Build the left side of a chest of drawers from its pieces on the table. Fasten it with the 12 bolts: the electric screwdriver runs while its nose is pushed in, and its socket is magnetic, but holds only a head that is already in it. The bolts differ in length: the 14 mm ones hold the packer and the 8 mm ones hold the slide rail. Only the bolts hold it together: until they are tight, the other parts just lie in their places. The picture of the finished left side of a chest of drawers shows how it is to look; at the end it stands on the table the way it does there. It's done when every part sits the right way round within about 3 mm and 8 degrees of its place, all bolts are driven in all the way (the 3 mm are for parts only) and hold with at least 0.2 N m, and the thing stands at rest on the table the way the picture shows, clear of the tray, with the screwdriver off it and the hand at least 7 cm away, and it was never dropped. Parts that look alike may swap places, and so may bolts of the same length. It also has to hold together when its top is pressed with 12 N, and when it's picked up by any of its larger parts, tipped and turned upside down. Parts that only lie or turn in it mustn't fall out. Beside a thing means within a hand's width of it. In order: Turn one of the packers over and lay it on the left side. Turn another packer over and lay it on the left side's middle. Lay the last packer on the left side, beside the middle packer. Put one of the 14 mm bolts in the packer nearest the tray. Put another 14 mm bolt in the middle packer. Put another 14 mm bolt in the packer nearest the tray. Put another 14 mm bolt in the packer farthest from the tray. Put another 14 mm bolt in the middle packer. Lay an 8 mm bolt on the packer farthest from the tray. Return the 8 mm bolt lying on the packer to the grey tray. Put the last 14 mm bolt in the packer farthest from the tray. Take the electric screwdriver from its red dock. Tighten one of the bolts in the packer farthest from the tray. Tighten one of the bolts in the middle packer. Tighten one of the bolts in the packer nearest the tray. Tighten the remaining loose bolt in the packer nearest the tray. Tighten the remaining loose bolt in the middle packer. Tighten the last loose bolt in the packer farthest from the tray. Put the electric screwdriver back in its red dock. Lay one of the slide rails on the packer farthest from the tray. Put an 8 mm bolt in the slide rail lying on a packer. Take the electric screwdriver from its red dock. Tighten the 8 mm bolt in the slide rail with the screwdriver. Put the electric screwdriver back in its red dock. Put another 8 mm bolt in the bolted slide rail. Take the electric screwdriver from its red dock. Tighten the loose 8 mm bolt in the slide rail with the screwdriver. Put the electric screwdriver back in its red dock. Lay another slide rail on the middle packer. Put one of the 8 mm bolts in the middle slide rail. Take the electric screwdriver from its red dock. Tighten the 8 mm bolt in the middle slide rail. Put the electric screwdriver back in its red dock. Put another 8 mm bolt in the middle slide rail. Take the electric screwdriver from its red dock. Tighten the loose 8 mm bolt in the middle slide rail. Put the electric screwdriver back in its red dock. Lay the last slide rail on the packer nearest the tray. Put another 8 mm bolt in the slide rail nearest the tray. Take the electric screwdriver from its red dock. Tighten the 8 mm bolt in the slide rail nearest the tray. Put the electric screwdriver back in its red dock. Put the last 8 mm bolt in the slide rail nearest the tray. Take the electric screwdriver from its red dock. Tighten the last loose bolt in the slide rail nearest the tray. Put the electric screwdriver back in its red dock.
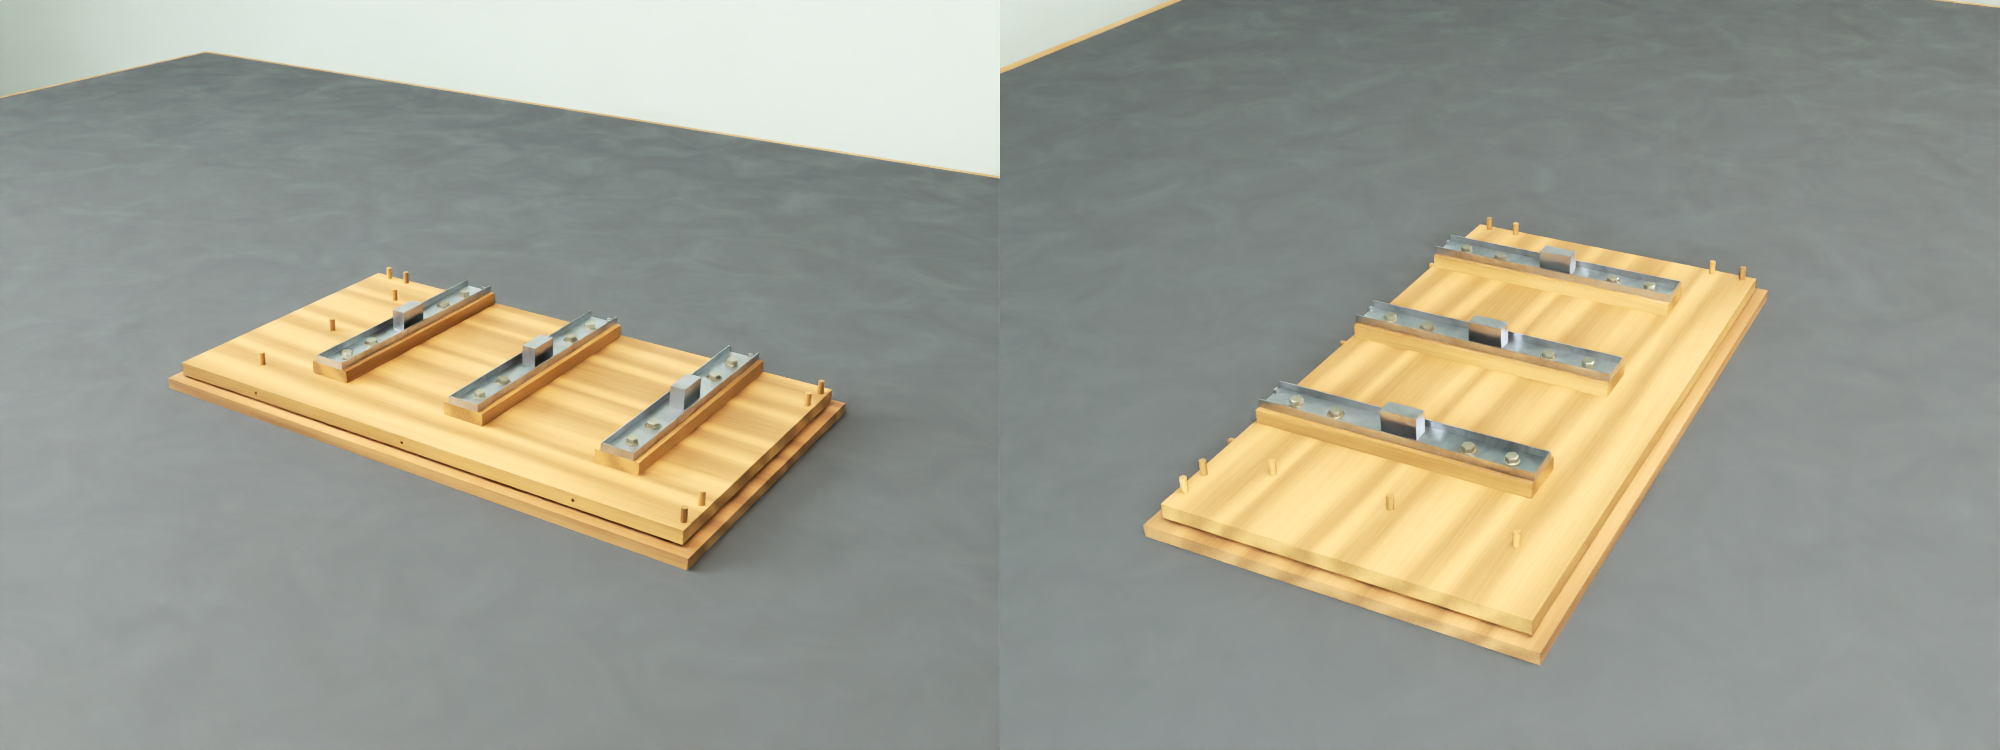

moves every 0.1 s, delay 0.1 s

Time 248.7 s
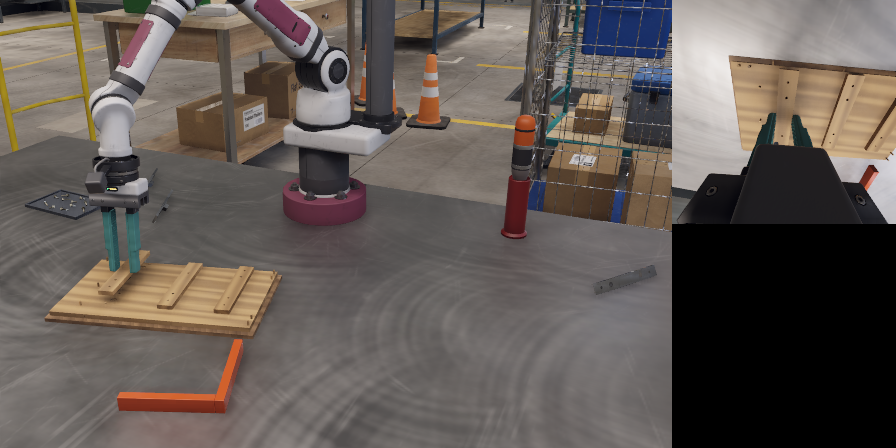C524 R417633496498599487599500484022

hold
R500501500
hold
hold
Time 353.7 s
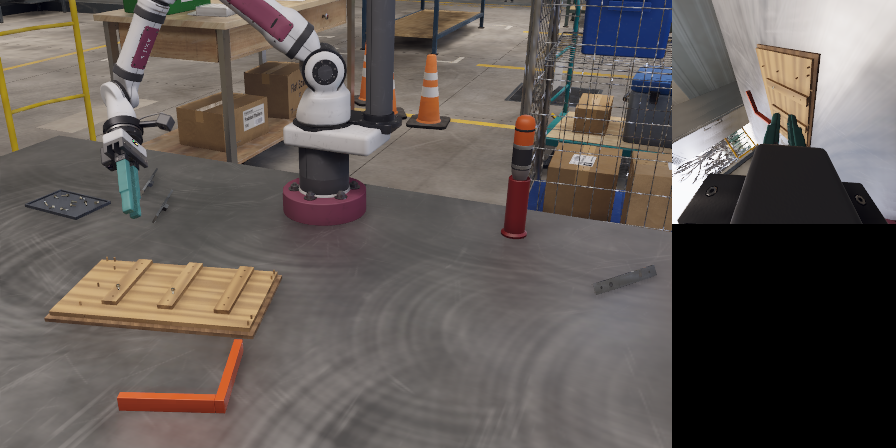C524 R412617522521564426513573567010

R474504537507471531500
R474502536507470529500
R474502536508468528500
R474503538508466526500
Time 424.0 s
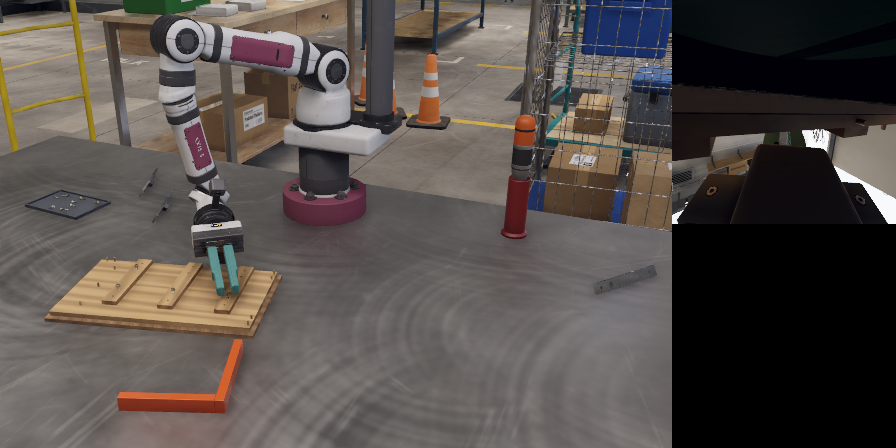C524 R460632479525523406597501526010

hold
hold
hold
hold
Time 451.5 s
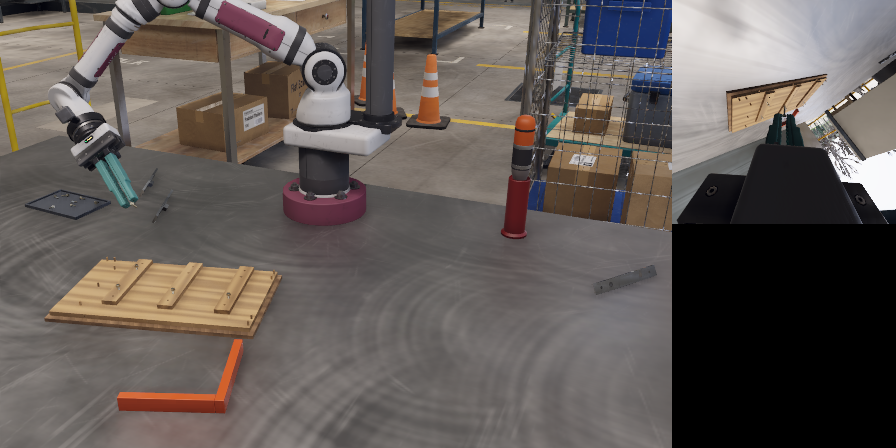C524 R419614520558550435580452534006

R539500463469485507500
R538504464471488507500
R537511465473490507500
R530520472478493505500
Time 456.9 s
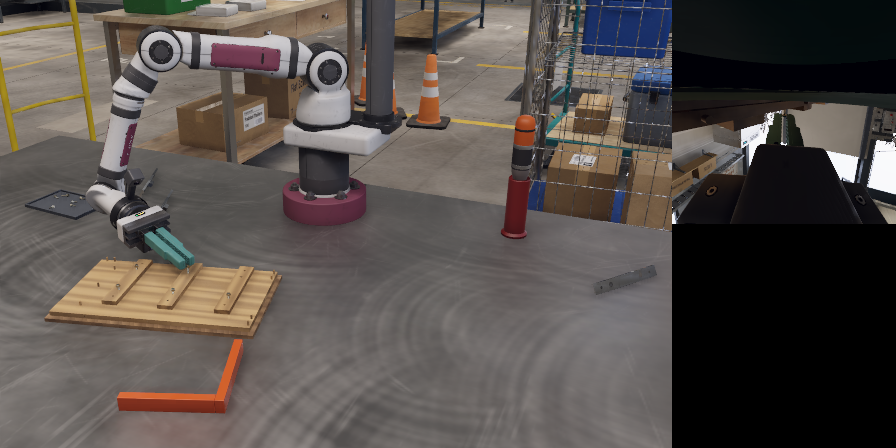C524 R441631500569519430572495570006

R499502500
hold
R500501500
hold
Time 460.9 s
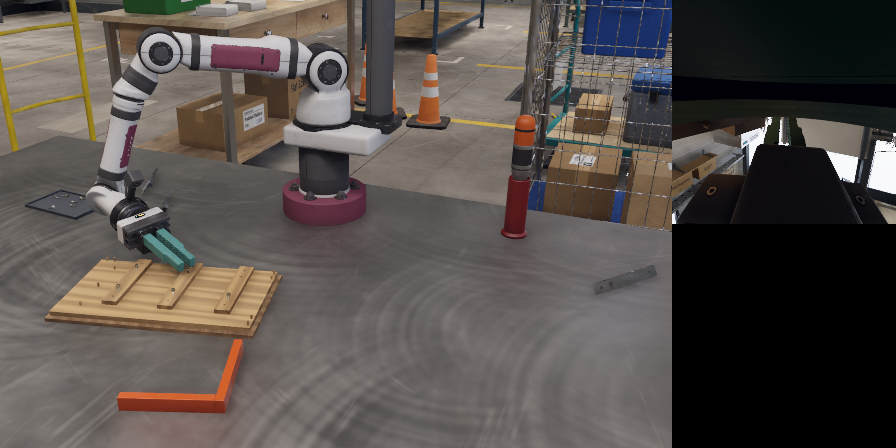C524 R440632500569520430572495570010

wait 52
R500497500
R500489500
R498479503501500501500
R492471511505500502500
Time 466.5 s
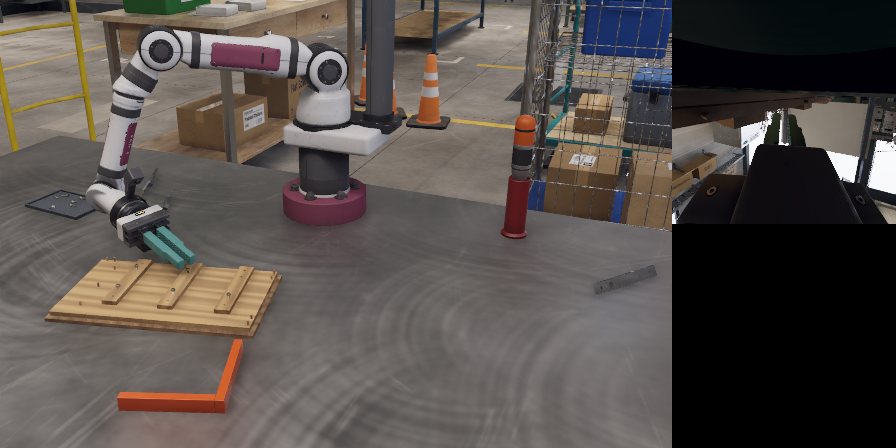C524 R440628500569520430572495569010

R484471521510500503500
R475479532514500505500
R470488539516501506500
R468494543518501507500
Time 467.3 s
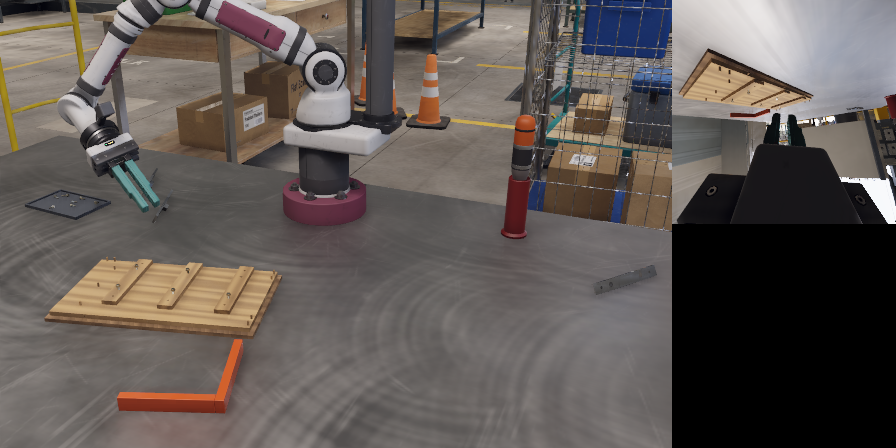C524 R418617530558560445578479559010

R465506545523505511500
R464506546522506512500
R463505546521506513500
R464505546521506513500
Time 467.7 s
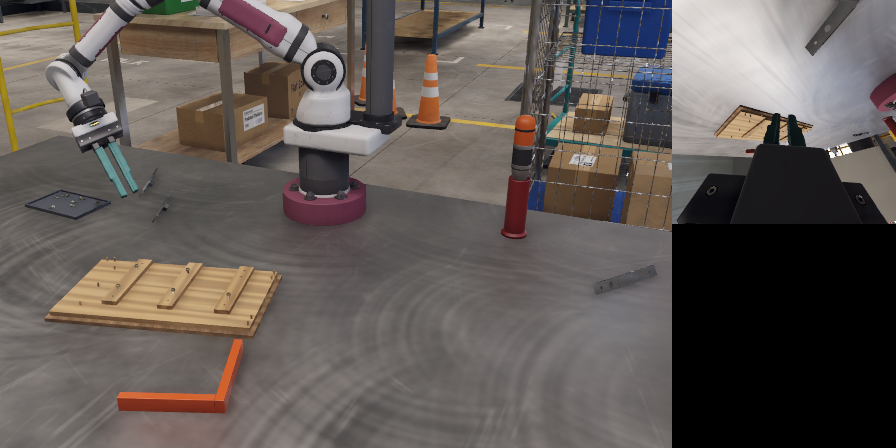C524 R401619552540585466587476543010

R464505547520506513500
R464506548519507513500
R463509547517507513500
R463512545515506512500
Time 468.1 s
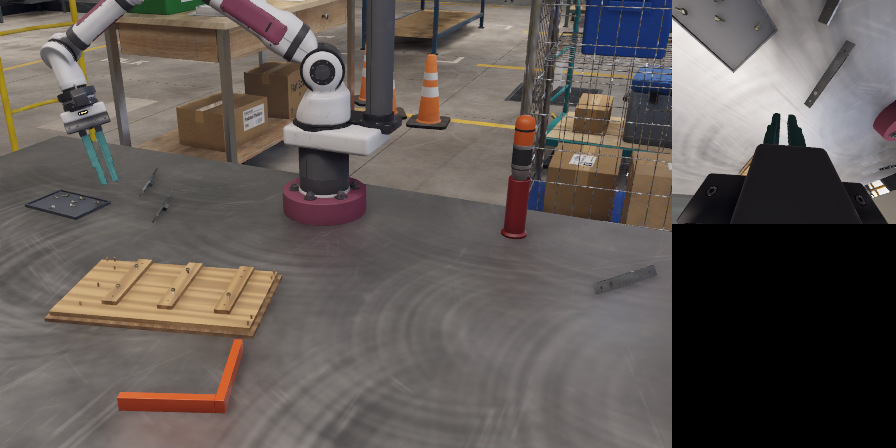C524 R388621569524596485594482530010

R466518540513505511500
R475526529511504509500
R484528517507502507500
R492523508504501504500
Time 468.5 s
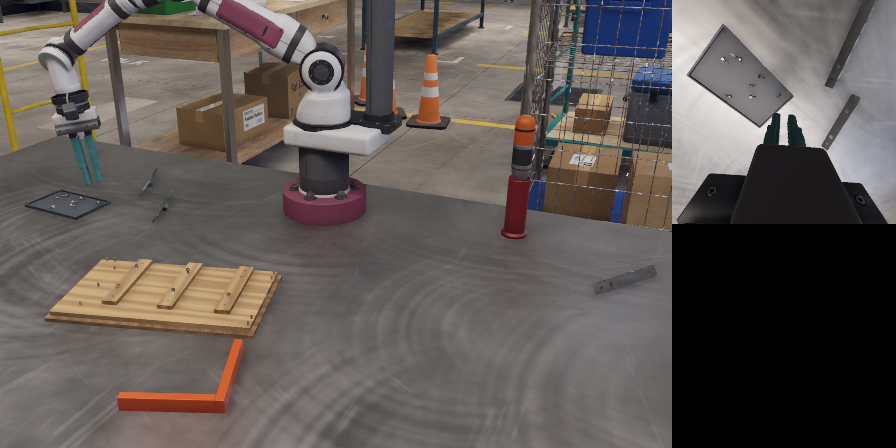C524 R376630584511599500597490521010

R498516503
R500509501
R500505500
hold
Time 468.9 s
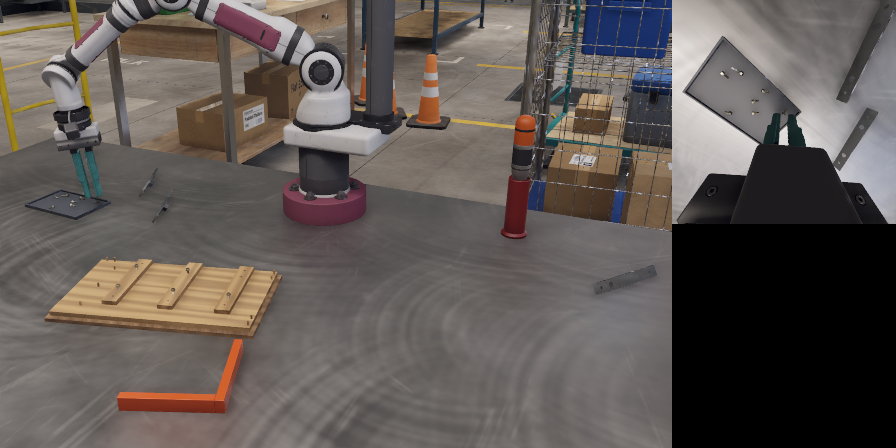C524 R375636585508600502598492520010

hold
hold
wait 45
R500500500500504500500
R500500499500512500500
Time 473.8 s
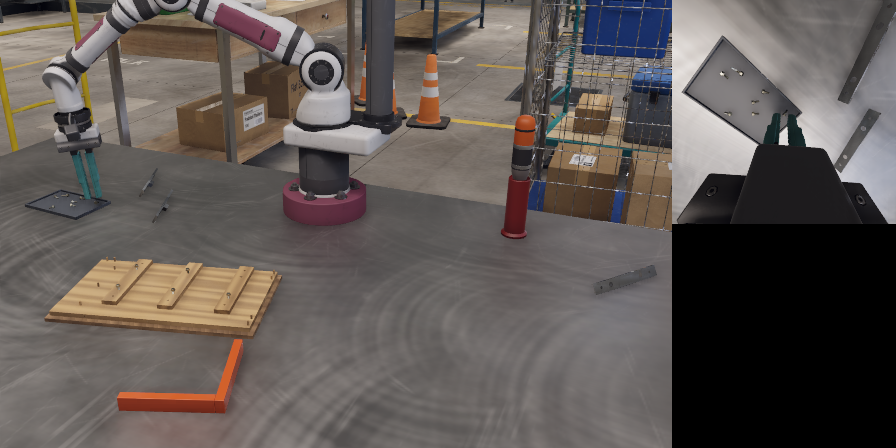C524 R375636585508600502598492518010

R500500498500518500500
R500500499500519500500
R500500499500519500500
R500501499500519500500
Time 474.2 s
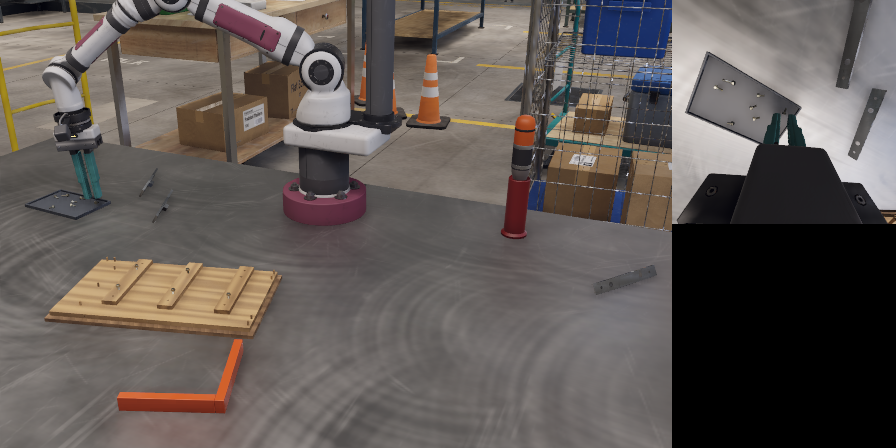C524 R375636584508600499599492487010

R500501499500518500500
R500502499500515500500
R500503499500510500500
R500504500500505500500
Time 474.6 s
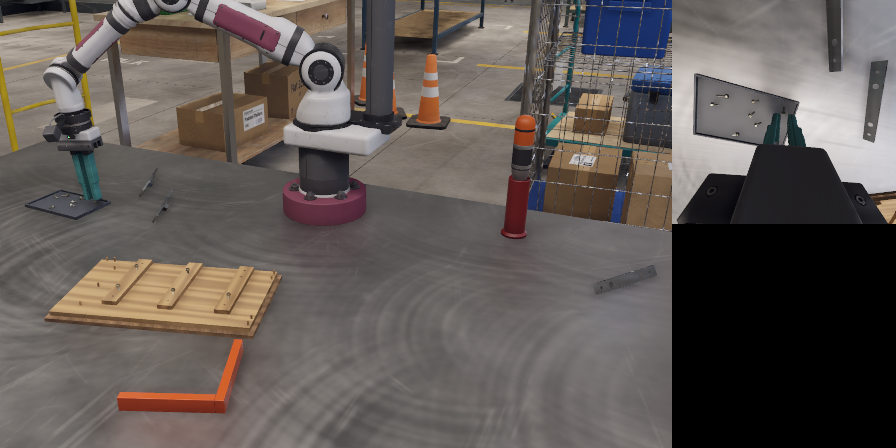C524 R375637584508600498595492469010

R500504500
R500504500
R500503500
R499503500
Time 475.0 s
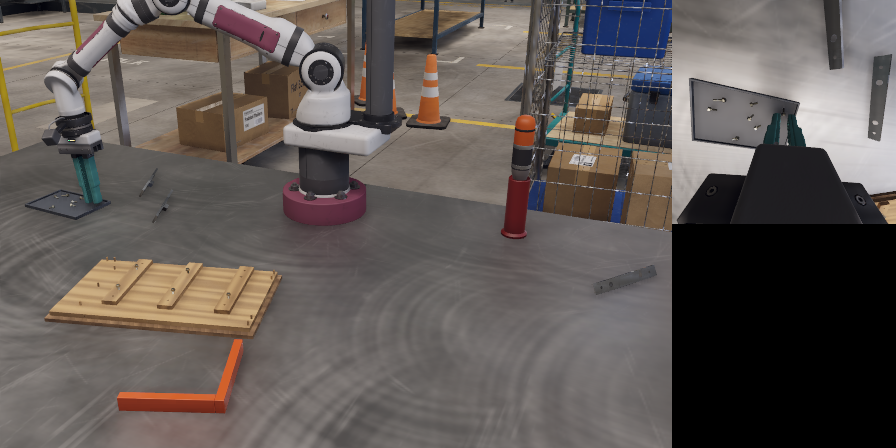C524 R375638584508600498594491468010

R499503500
R500502501
R500501501
R500501500
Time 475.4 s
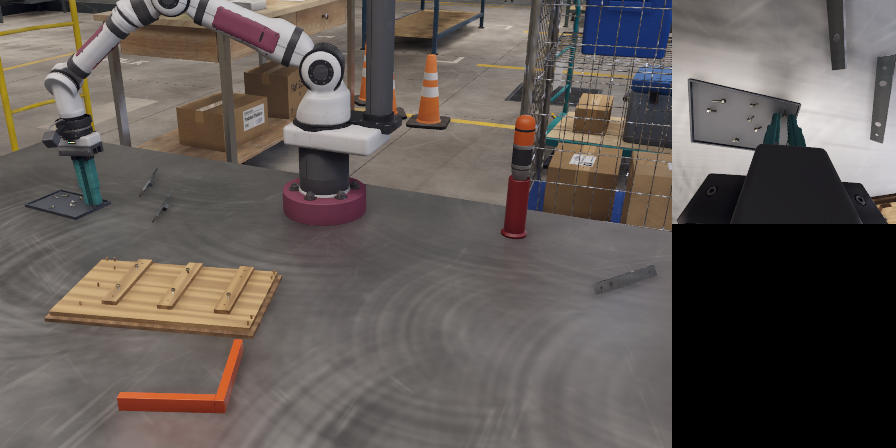C524 R375639584508600498594492468010

R500501500500500500490
hold
R500500500
hold
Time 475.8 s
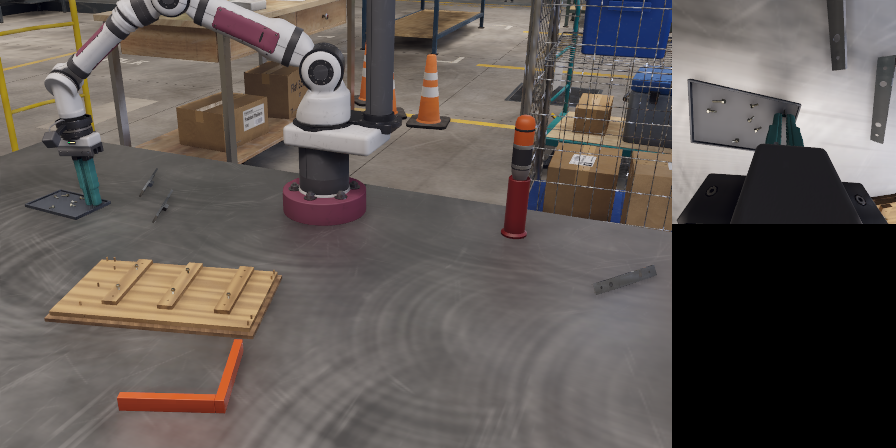C524 R375639584508600498594492468006

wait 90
R500497500
R500488500
R502479497499498499500
R508471490497495497500
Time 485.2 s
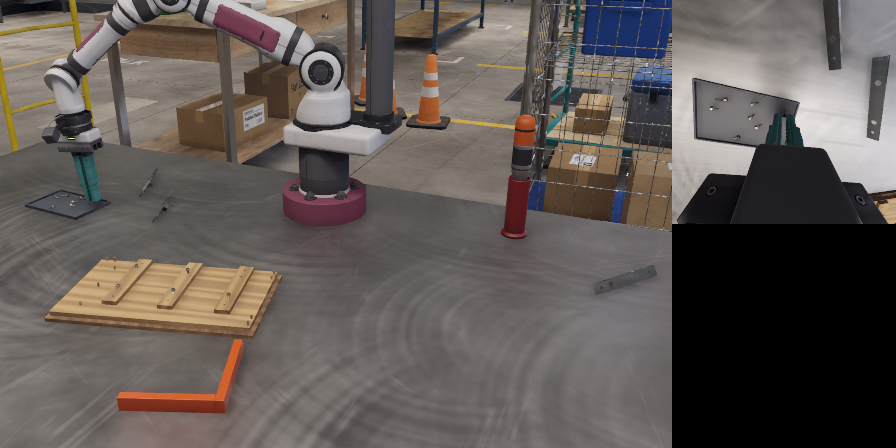C524 R375634584508600497595491469006

R517469482496492494500
R527473473494488491500
R535480465492486489500
R540487462490484488500
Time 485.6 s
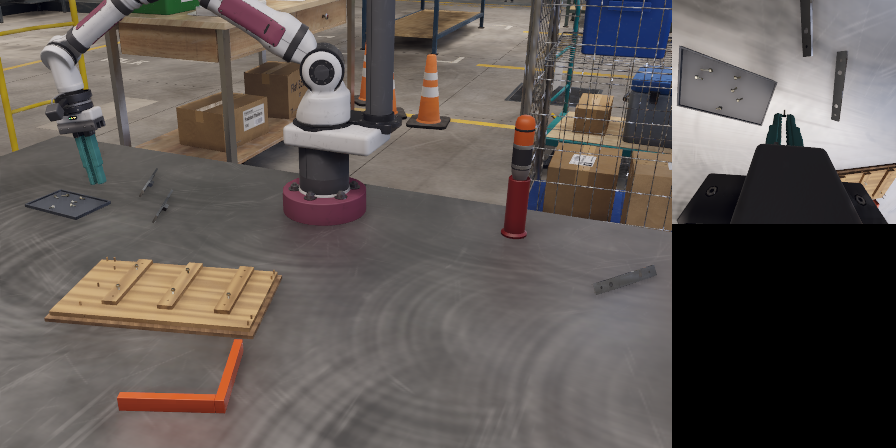C524 R386623573519598492597480486006

R543492461488483487500
R543493460487482487500
R541493459485482487500
R539493460483482487500
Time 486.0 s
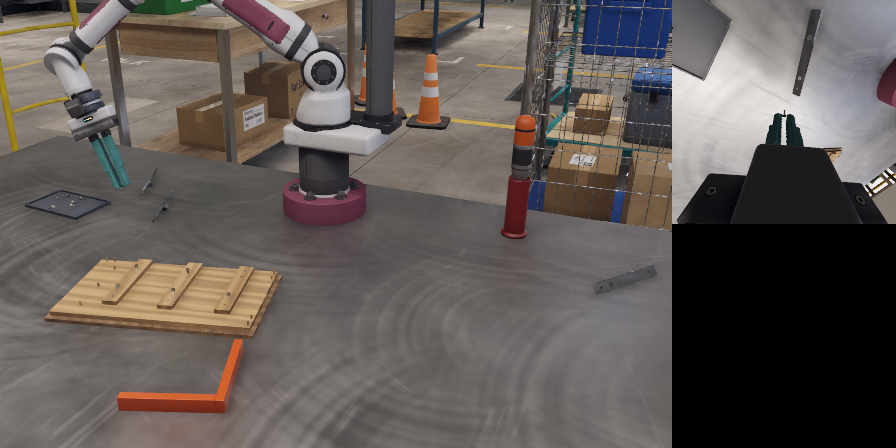C524 R405619554541589481590462520006

R538494461482482487500
R538496460480482488500
R539497460479483488500
R541495460478484489500
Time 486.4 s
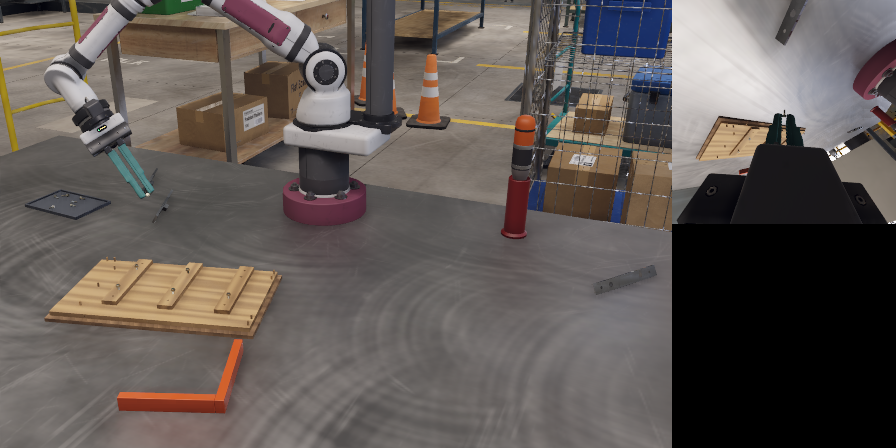C524 R420618539559576473576459550006

R540494460477485490500
R540494460477486490500
R540495461477488490500
R541496461477490491500
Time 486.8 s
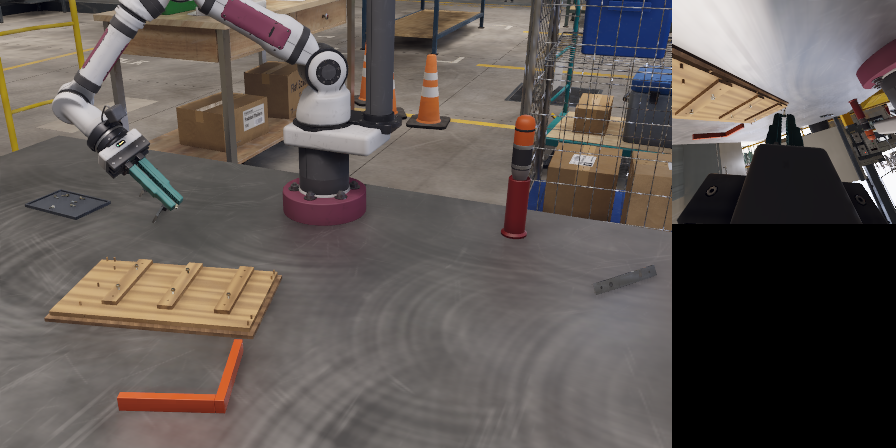C524 R439615520577554464556472578006

R540498462477491492500
R539501463478492493500
R538504464479494493500
R536509466480495494500
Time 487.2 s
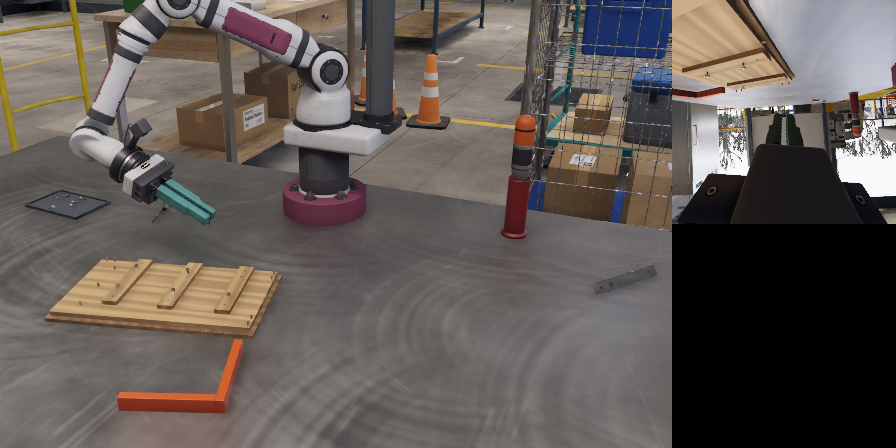C524 R456616504586533460544494590006

R530516471483497495500
R521524481487498497500
R512526490492500498500
R504520496
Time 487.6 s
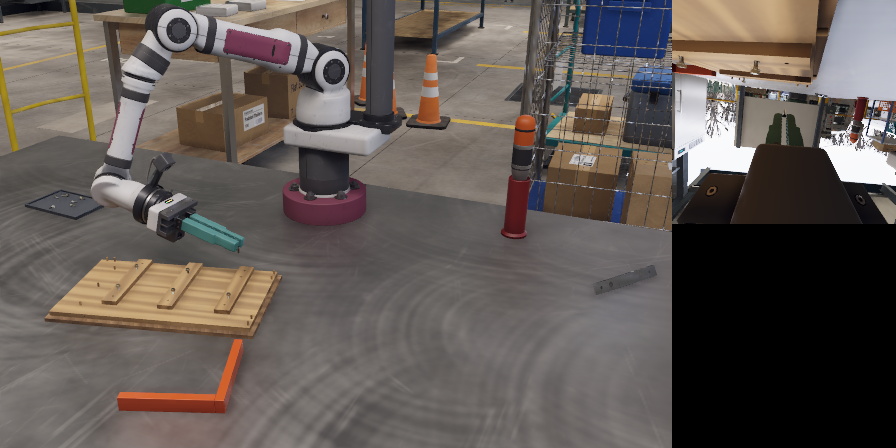C524 R464626497588522458541507591006

R501514500
R500508501500500501500
R500504500
hold
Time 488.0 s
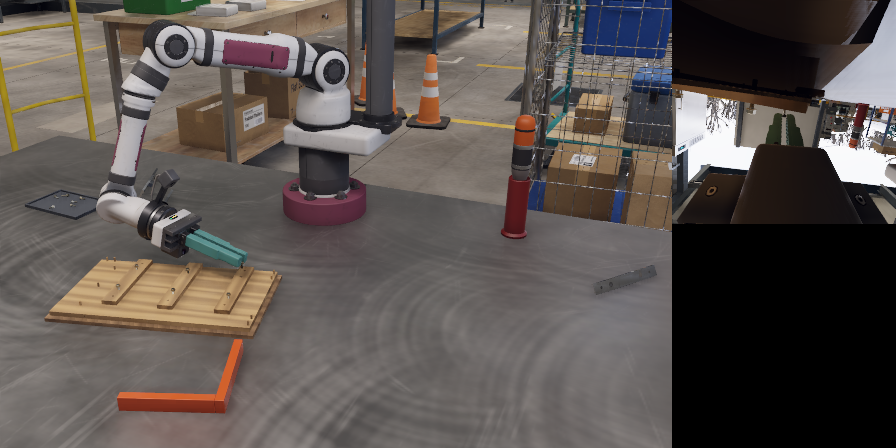C524 R464629497588523458541507591006

hold
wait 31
R499501499
R499501498
R500501498
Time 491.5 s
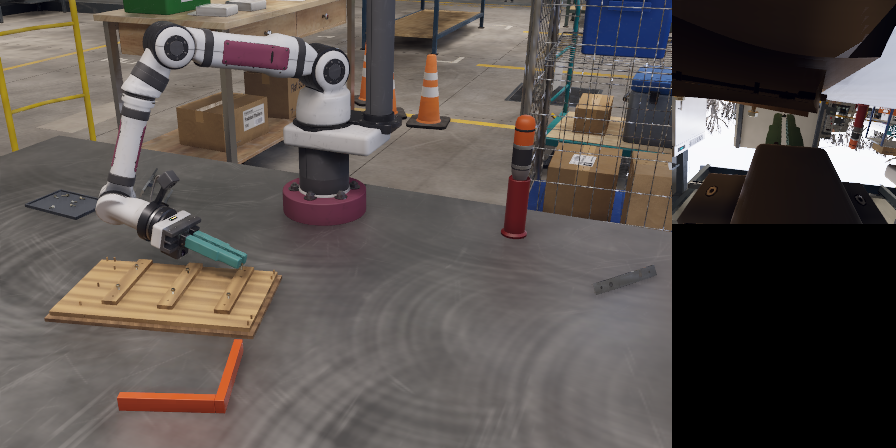C524 R463629497588523458541507591006

R500502499
R499503500
hold
R500501500
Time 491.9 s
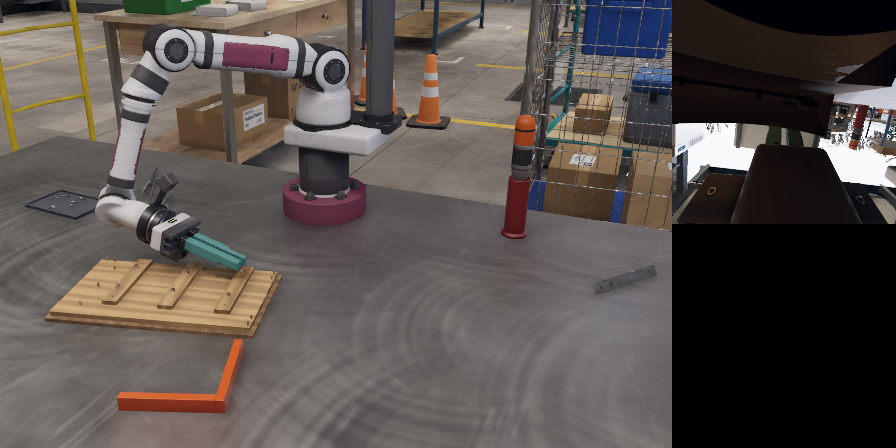C524 R463630497588523458541507591006

R500501499
R500502499
R499502500
R499502500
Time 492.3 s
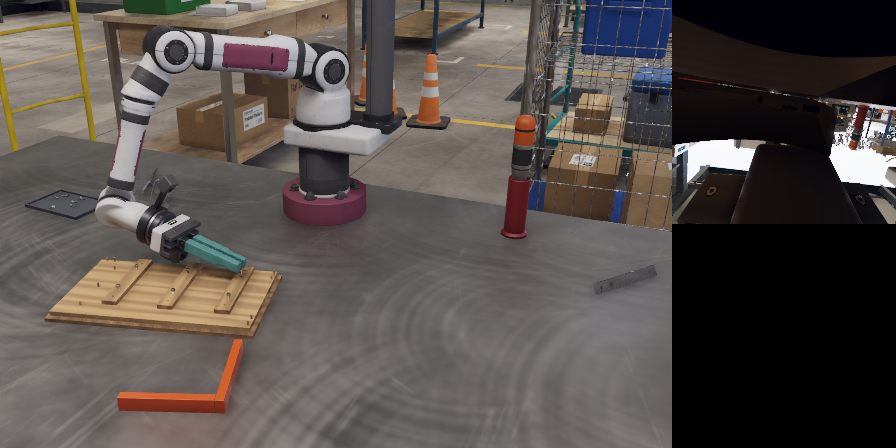C524 R463631496588523458541507591006

R500502500
R501502500
R500502500
R500502500
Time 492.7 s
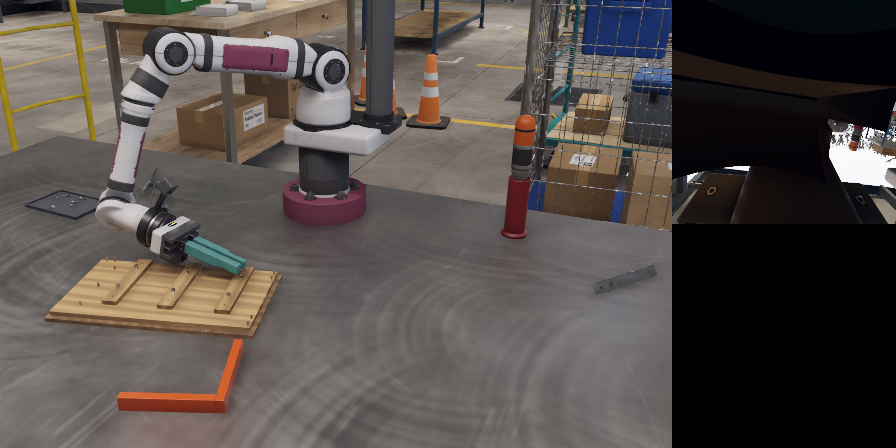C524 R463631496588523458541507591006

hold
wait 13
R500499500500500500514
R500499500500500500504
hold
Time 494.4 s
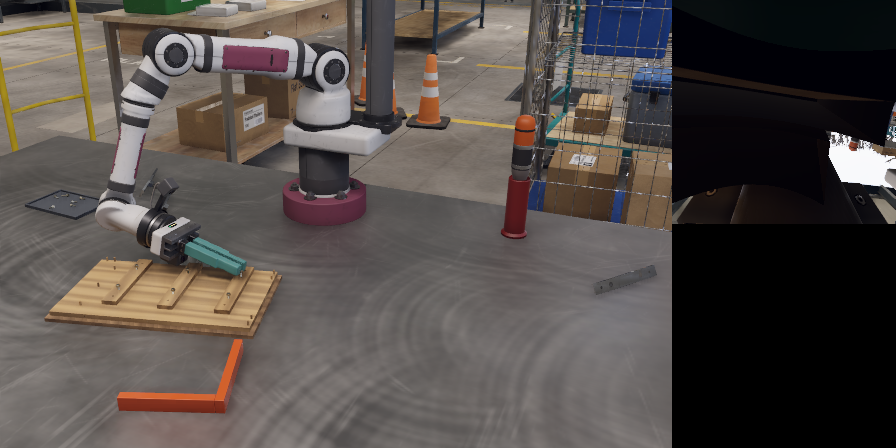C524 R463631496588523458541507591012

hold
hold
hold
hold
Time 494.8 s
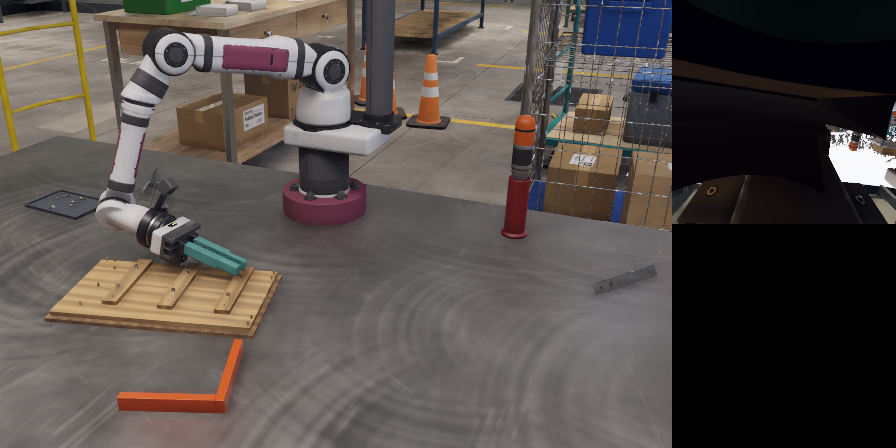C524 R463631496588523458541507591010

hold
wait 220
R500495500
R500486500
R500483501495498505500
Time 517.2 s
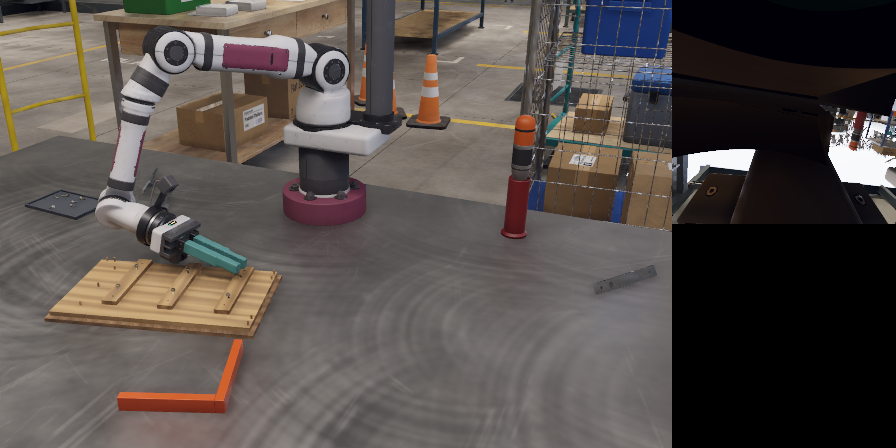C524 R463629496588523458542507591010

R501489501487494515500
R501495500480490523500
R500500500476487528500
R499503500475484530500
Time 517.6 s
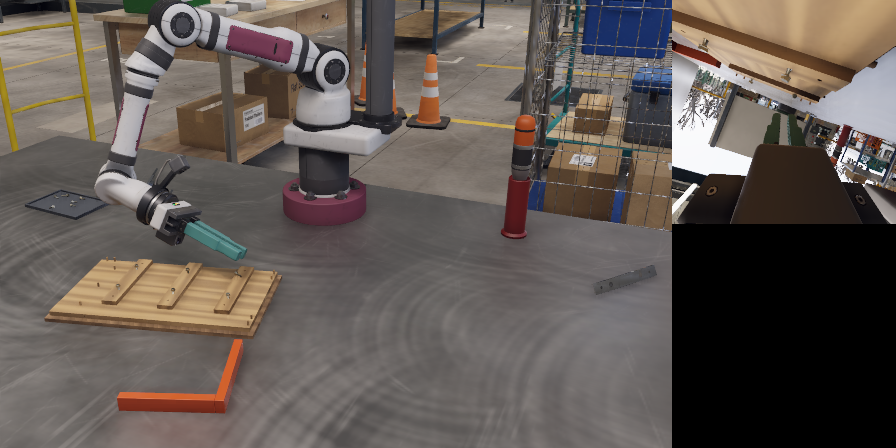C524 R463626496583539461522542588010

R498503501475481530500
R498503501476479529500
R498502501478477529500
R498502501480475529500
